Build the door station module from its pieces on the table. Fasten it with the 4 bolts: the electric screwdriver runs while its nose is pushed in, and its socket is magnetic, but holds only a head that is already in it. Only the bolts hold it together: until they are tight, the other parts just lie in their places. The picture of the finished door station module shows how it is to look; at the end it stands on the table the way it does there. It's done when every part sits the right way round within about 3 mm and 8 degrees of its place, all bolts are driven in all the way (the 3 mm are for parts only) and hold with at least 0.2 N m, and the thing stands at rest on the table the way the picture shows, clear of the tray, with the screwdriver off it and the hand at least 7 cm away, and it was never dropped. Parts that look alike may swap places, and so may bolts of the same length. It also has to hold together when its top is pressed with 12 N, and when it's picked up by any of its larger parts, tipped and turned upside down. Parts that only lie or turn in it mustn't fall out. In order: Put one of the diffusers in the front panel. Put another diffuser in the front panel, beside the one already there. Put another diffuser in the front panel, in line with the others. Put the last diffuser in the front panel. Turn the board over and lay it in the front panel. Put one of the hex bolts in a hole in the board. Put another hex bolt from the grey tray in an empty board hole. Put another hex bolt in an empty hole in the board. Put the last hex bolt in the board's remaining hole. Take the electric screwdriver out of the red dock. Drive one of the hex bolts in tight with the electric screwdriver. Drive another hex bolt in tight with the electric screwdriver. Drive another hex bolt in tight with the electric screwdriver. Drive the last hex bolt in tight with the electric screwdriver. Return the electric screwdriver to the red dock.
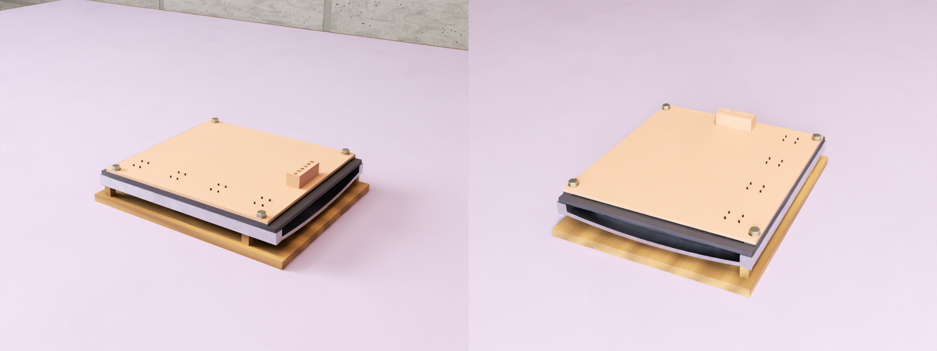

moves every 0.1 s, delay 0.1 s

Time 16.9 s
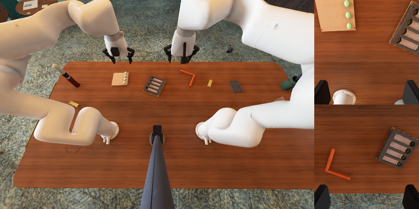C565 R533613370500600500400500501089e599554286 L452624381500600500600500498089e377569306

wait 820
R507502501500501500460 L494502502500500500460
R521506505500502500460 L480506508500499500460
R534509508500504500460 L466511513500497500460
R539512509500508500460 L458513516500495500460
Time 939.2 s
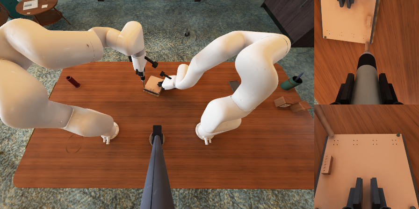C565 R509682382430563532541499591010e575558317 L478641376500600502472502404031e422553288

hold
hold
hold
hold
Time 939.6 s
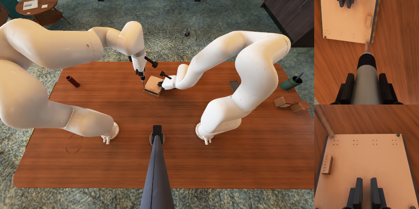C565 R509682382430563532541499591010e575558317 L478641376500600502472502404031e422553288

hold
hold
hold
hold
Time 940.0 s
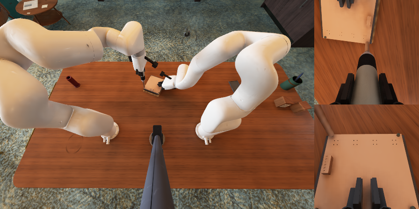C565 R509682382430563532541499591010e575558317 L478641376500600502472502404031e422553288

hold
hold
hold
hold
hold
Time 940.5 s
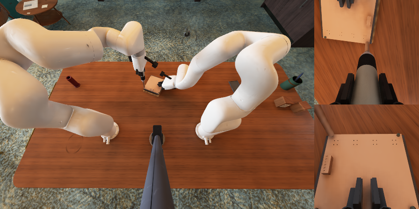C565 R509682382430563532541499591010e575558317 L478641376500600502472502404031e422553288

hold
hold
hold
hold
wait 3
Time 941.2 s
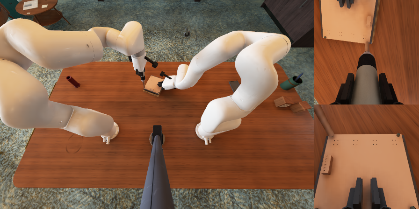C565 R509682382430563532541499591010e575558317 L478641376500600502472502404031e422553288

hold
hold
hold
hold
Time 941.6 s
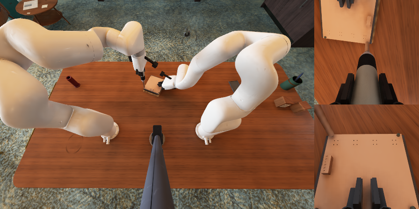C565 R509682382430563532541499591010e575558317 L478641376500600502472502404031e422553288

hold
hold
hold
hold
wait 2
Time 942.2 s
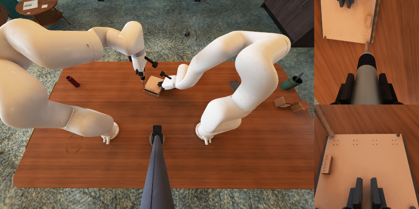C565 R509682382430563532541499591010e575558317 L478641376500600502472502404031e422553288

hold
hold
hold
hold
hold
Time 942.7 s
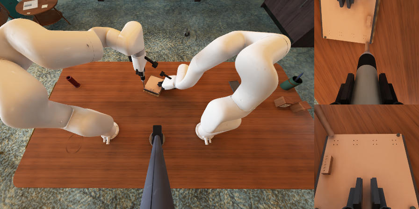C565 R509682382430563532541499591010e575558317 L478641376500600502472502404031e422553288

hold
hold
hold
hold
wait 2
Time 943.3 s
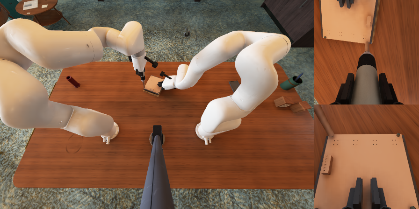C565 R509682382430563532541499591010e575558317 L478641376500600502472502404031e422553288

hold
hold
hold
hold
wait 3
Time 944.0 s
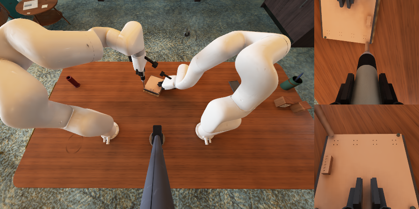C565 R509682382430563532541499591010e575558317 L478641376500600502472502404031e422553288

hold
hold
hold
hold
hold
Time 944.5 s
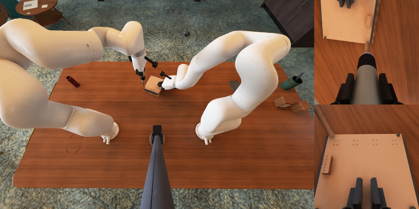C565 R509682382430563532541499591010e575558317 L478641376500600502472502404031e422553288

hold
hold
hold
hold
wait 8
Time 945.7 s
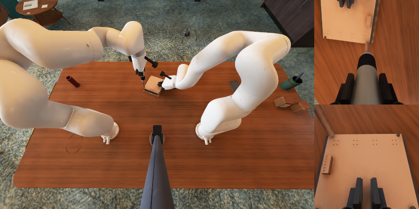C565 R509682382430563532541499591010e575558317 L478641376500600502472502404031e422553288

hold
hold
hold
hold
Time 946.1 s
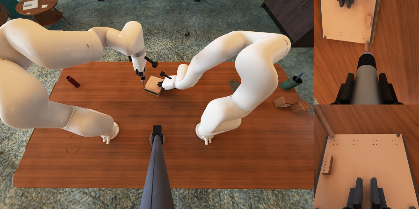C565 R509682382430563532541499591010e575558317 L478641376500600502472502404031e422553288

hold
hold
hold
hold
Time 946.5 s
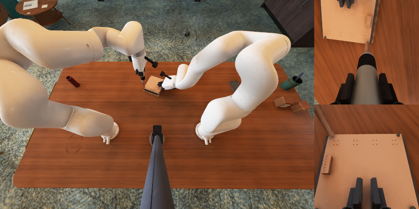C565 R509682382430563532541499591010e575558317 L478641376500600502472502404031e422553288

hold
hold
hold
hold
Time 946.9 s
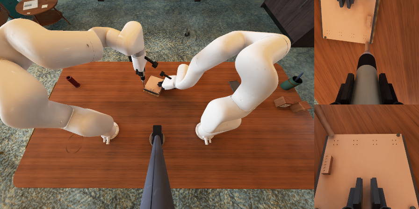C565 R509682382430563532541499591010e575558317 L478641376500600502472502404031e422553288

L499502501
L498503503
L497504503
hold
